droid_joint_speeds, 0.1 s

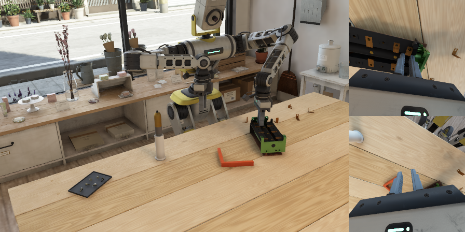R joints 109 60 -105 131 -82 86 -151, 329 -210 183, 0 -1 -100, -65 76 0, 23. L joints 108 12 -127 94 -71 56 -46, 433 43 79, 0 -1 -100, -90 44 0, 13. Torso joints 369. Base. Camera 1536 -977 760, -82 42 -40, 48 88 -5

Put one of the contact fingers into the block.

[0.00, 0.00, 0.00, 0.00, 0.00, 0.00, 0.00, 0.79, -0.07, -0.38, 0.03, -0.48, 0.34, 0.64, -0.10, 1.00, 0.000, 0.000, 0.000, 0.00]
